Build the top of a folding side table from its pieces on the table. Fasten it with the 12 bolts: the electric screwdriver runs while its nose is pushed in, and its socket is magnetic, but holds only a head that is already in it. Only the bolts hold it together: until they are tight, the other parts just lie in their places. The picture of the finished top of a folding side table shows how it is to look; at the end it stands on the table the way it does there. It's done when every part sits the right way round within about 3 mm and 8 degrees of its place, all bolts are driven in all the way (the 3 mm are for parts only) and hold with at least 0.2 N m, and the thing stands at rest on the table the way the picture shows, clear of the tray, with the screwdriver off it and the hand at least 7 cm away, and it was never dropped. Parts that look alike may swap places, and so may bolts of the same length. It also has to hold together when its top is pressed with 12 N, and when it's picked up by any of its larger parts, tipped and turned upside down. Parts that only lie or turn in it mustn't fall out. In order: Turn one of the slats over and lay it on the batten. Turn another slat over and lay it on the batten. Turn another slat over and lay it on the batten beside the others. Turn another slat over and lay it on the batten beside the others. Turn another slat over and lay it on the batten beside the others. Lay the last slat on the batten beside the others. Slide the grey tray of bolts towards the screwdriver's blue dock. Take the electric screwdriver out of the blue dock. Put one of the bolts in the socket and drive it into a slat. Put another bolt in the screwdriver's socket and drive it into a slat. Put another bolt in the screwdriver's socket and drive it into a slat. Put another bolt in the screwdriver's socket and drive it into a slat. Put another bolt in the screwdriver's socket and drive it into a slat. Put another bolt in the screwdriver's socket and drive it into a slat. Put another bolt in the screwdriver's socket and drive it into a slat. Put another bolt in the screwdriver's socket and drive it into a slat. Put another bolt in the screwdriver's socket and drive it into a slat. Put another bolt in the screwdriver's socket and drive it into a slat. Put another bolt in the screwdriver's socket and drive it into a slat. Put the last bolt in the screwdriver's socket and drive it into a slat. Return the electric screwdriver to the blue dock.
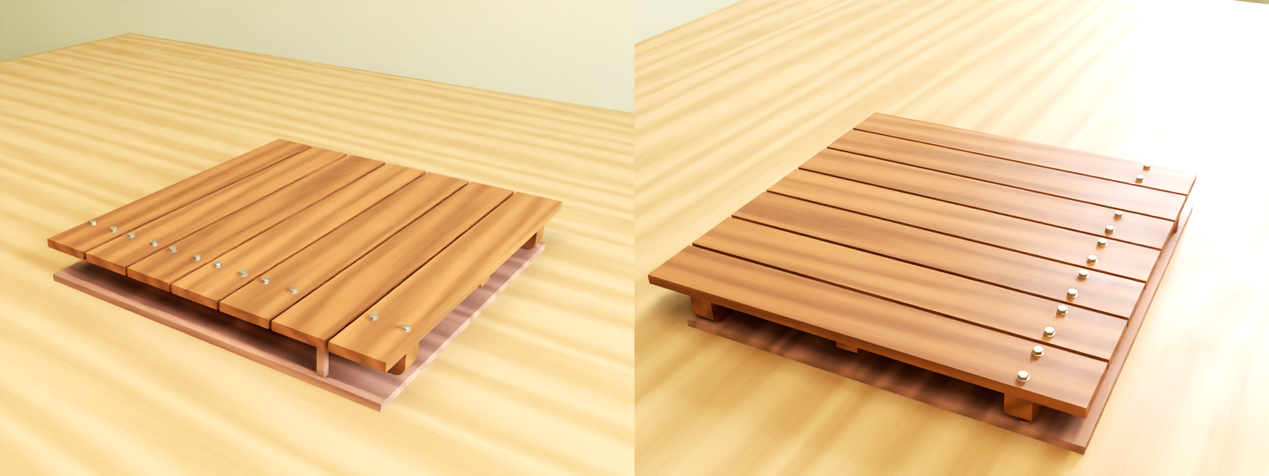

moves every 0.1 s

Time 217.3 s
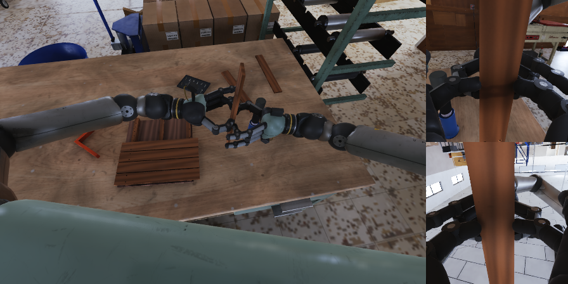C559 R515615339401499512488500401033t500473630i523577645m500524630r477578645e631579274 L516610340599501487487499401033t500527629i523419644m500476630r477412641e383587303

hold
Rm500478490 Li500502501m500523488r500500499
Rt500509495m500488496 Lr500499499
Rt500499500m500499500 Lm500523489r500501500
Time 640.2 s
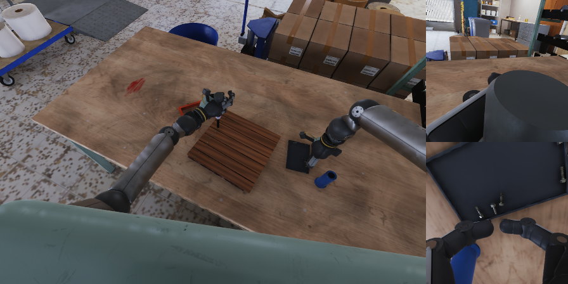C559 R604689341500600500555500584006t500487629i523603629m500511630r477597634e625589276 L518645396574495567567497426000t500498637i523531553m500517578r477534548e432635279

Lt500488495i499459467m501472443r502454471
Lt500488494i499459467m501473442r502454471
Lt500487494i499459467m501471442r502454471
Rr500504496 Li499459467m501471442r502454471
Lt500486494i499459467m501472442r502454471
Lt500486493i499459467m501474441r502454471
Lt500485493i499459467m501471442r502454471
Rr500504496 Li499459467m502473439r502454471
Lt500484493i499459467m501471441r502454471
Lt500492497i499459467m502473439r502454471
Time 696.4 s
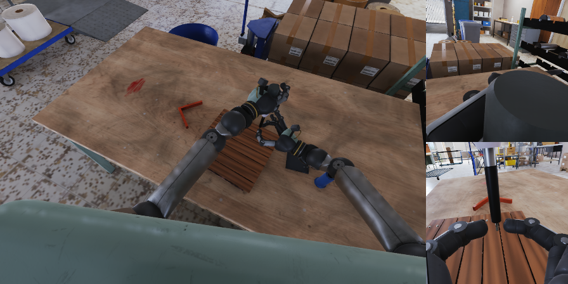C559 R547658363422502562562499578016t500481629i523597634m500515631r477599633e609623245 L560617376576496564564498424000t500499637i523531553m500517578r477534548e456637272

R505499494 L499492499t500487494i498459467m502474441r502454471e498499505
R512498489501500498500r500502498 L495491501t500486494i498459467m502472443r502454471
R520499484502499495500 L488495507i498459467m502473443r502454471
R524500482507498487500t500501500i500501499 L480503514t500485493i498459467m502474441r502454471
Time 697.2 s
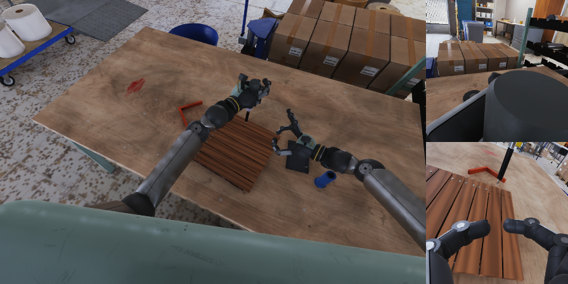C559 R562660353423525559543453577013t500483629i523602629m500514631r477603629e624610239 L545622388576495565565498424000t500500638i523531553m500517578r477534548e447636278

R516506491518486464500t500501500m500499500 L466520526499499501500t500496499i498459467m502472440r502454471
R516505491518484465500 L466519525t500493498i498459467m502473440r502454471
R515506491517481466500t500501500 L468519524499499501500i498459467m502473441r502454471
R516505491516479466500m500499500 L470518523t500491496i498459467m502474441r502454471
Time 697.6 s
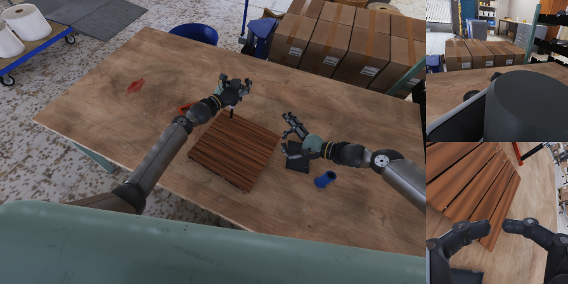C559 R569664350430550551492423563012t500484629i523603629m500513631r477603629e632598242 L531632400575496566566498425000t500502639i523531553m500517578r477534548e441633284

R515505492515477468500t500501500 L478519517500499500500t500489496i498459467m502471442r502454471
R516505492514475468500 L484518511t500488495i498459467m502471442r502454471
R516505492512473469500 L493518504t500488495i498459467m502472442r502454471
R516505491511471470500m500499500 L497514501499500501500t500487494i498459467m502472443r502454471
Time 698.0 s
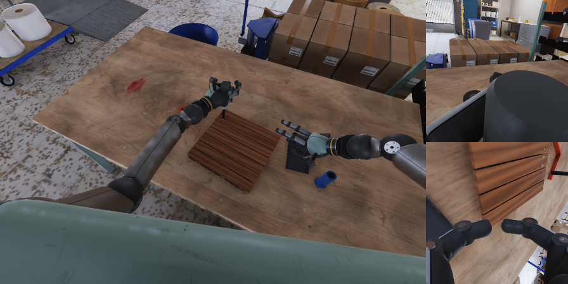C559 R576667346441569542443427538010t500485629i523603629m500513631r477603629e636591247 L525639405574495567567498426000t500501639i523531553m500517578r477534548e440632287

R515505491509469472500t500501500 L500509499t500487494i498459467m502470442r502454471
R515505492508468473500 L499505498t500486494i498459467m502471442r502454471
R515506493506467475500t500503498i500498502m500496498r500498502 L499502498t500486494i498459467m502472443r502454471
R515506492504465476500t500504498i500494505m500495497r500494505 L499501499t500485493i498459467m502473443r502454471
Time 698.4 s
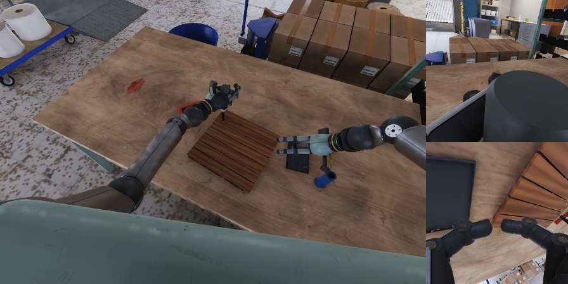C559 R584670342459587527409460487008t500486629i523602629m500511630r477602629e636587255 L525644405574496567567498426000t500499638i523531553m500517578r477534548e440632288

R515506492503464477500t500501500i500501500m500500501r500501500 L499501500t500485493i498459467m502473440r502454471
R514506492501463479500m500501501 L500500500t500484492i498459467m502471442r502454471
R514507492499462480500t500500501m500502502e490494529 L501500500t500484492i498459467m502471442r502454471
R514506493497462482500 L500499500t500489495i498459467m502471442r502454471
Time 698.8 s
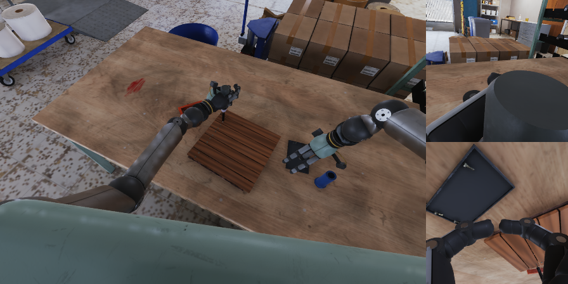C559 R591674339478597511423489438005t500487629i523602629m500510630r477602629e633584265 L525645405574496567567498426000t500498637i523531553m500517578r477534548e441631288

R514506493495463484500e488490531 L496498499t500495498i498459467m502473440r502454471
R512510493495466487500e488489530 L496498497t500497499i498459467m502473440r502454471
R510517495495474490500 L499499496500500500500t500497499i498459467m502471443r502454471
R506523496496483493500 L502498498i498459467m502471443r502454471
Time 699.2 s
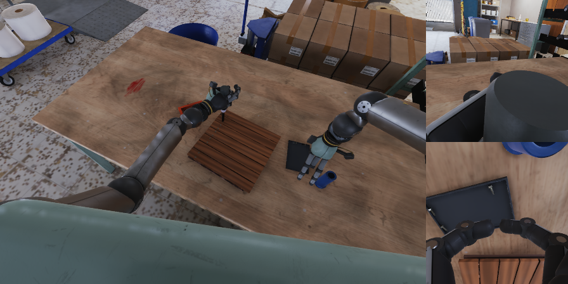C559 R598679336495600497460496408005t500488629i523603629m500510631r477603629e629581275 L525645405574495567567498426000t500502639i523531553m500517578r477534548e440632287

R503523497498492497500 L500498502t500493497i498459467m502472443r502454471
R501518498 L498498502t500492497i498459467m502472440r502454471
R499512498 L496498497t500490496i498459467m502472440r502454471
R498506499 L498498495i498459467m502473441r502454471
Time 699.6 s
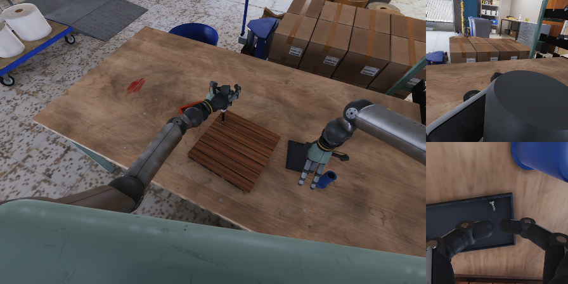C559 R599688335498600495467494406005t500488629i523603629m500510631r477603629e626584278 L524645405574496567567498426000t500502639i523531553m500517578r477534548e440632287

L501499498t500489496i498459467m502474441r502454471
L503499500t500488495i498459467m502471442r502454471
R499499499 L500500501t500487495i498459467m502471442r502454471
Lt500487494i498459467m502472442r502454471
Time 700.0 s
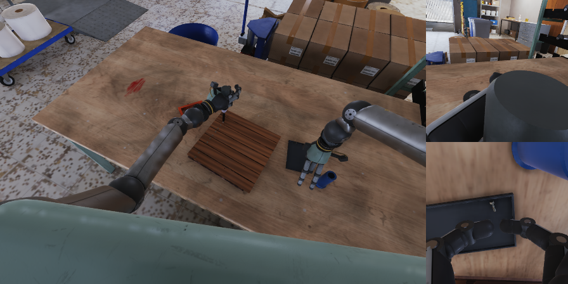C559 R599689335498600495466495406005t500488629i523603629m500510631r477603629e626585278 L525645405574496567567498426000t500500638i523531553m500517578r477534548e441631288

Lt500486494i498459467m502472443r502454471
R499499499 Lt500486494i498459467m502470442r502454471
Lt500485493i498459467m502471442r502454471
Lt500484493i498459467m502472443r502454471
Lt500484492i498459467m502473443r502454471
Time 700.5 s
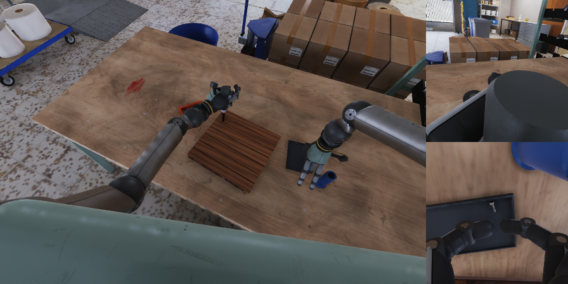C559 R599689335498600495466495406005t500488629i523603629m500510631r477603629e626585278 L525645405574496567567498426000t500498638i523531553m500517578r477534548e441631288

Lt500485493i498459467m502473443r502454471
Lt500494497i498459467m502473443r502454471
Lt500496498i498459467m502473443r502454471
Lt500497499i498459467m502473443r502454471
Li498459467m502470442r502454471
Lt500494498i498459467m502471442r502454471
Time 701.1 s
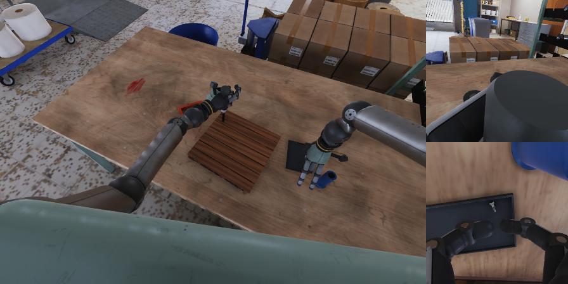C559 R599689335498600495466495406005t500488629i523603629m500510631r477603629e626585278 L525645405574496567567498426000t500502639i523531553m500517578r477534548e441631288

Lt500492497i498459467m502472443r502454471
Lt500491497i498459467m502472443r502454471
Lt500490496i498459467m502470443r502454471
Lt500489496i498459467m502471443r502454471
Lt500488495i498459467m502472443r502454471
Lt500487495i498459467m502472443r502454471
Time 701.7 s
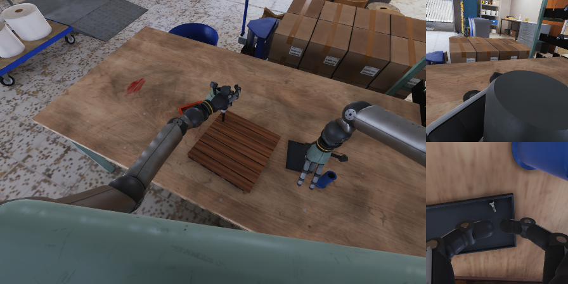C559 R599689335498600495466495406005t500488629i523603629m500510631r477603629e626585278 L525645405574496567567498426000t500501639i523531553m500517578r477534548e441631288

Lt500487494i498459467m502472440r502454471
Lt500486494i498459467m502471443r502454471
Lt500486493i498459467m502472443r502454471
Lt500485493i498459467m502473443r502454471
Lt500484492i498459467m502473440r502454471
Li498459467m502471443r502454471
L498499499t500484492i498459467m502471442r502454471
L498503499t500491496i498459467m502473440r502454471
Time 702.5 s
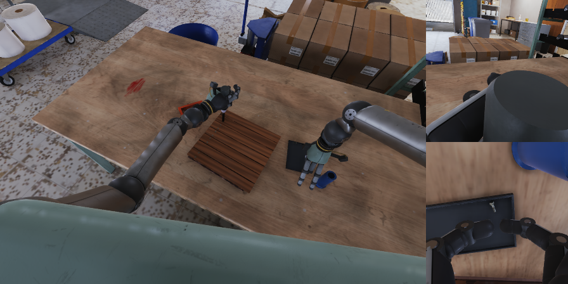C559 R599689335498600495466495406005t500488629i523603629m500510631r477603629e626585278 L525645405574495567567498426000t500498637i523531553m500517578r477534548e441631288

L498507499t500496498i498459467m502471443r502454471
L499508499t500497499i498459467m502471442r502454471
L499509499t500497499i498459467m502473440r502454471
L499508499t500494498i498459467m502474441r502454471
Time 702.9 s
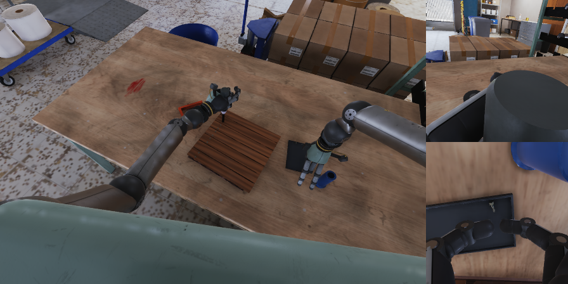C559 R599689336498600495466495406005t500488629i523603629m500510631r477603629e626585278 L525647406574496567567498426000t500502638i523531553m500517578r477534548e441631289

L500506500i498459467m502471442r502454471
Lt500491497i498459467m502471442r502454471
Lt500490497i498459467m502472442r502454471
Lt500489496i498459467m502470442r502454471
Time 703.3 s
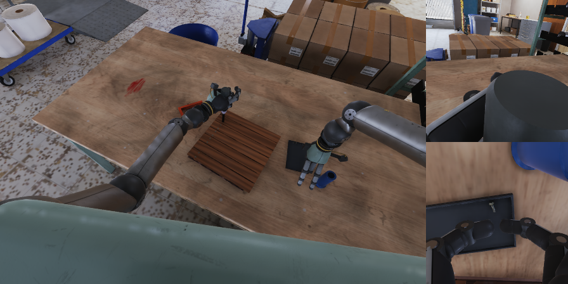C559 R599689336498600495466495406005t500488629i523603629m500510631r477603629e625585278 L525648406574497567567498426000t500502639i523531553m500517578r477534548e442631289

Lt500488495i498459467m502471442r502454471
L498504498t500487495i498459467m502472443r502454471
Lt500487494i498459467m502472443r502454471
Lt500486494i498459467m502470442r502454471
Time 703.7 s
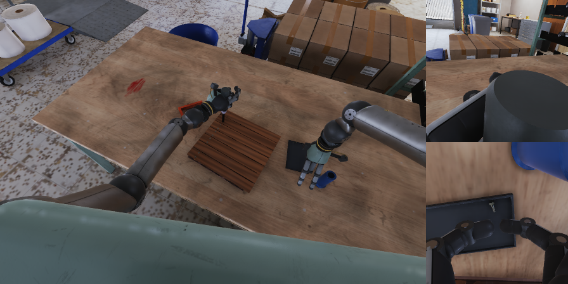C559 R599689336498600495466495406005t500488629i523603629m500510631r477603629e625585278 L525648406574497567567498426000t500500638i523531553m500517578r477534548e441631289

Lt500486494i498459467m502471443r502454471
Lt500485493i498459467m502472443r502454471e510500500
Lt500484493i498459467m502473443r502454471
Lt500484492i498459467m502470442r502454471
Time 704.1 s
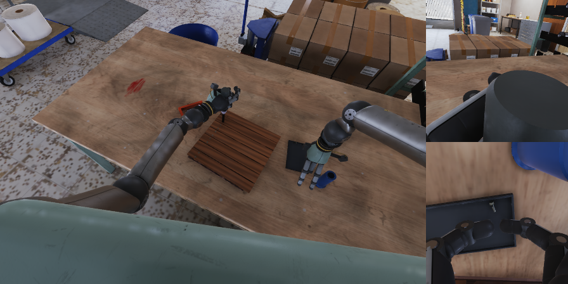C559 R599689336498600495466495406005t500488629i523603629m500510631r477603629e625585278 L525648406574497567567497426000t500499638i523531553m500517578r477534548e444631288

Lt500483492i498459467m502471443r502454471
L498505498t500491496i498459467m502471442r502454471
Lt500496498i498459467m502471442r502454471
Lt500497499i498459467m502471442r502454471
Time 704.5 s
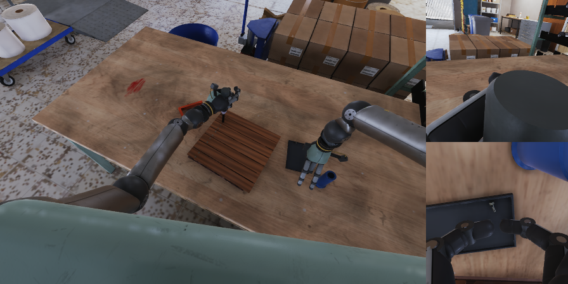C559 R599689336498600495466495406005t500488629i523603629m500510631r477603629e625585278 L525648406574497567567498426000t500500638i523531553m500517578r477534548e444631288

Lt500494497i498459467m502471442r502454471
Lt500491497i498459467m502472443r502454471
Lt500490496i498459467m502470442r502454471
Lt500489496i498459467m502471442r502454471
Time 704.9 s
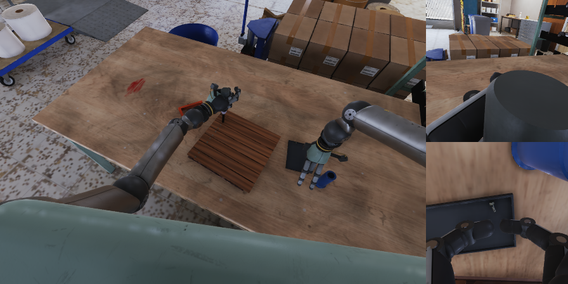C559 R599689336498600495466495406005t500488629i523603629m500510631r477603629e625585278 L525648406574497567567498426000t500501639i523531553m500517578r477534548e444631289

Lt500488495i498459467m502472443r502454471
Lt500487495i498459467m502472443r502454471
Lt500487494i498459467m502470442r502454471
Lt500486494i498459467m502471442r502454471
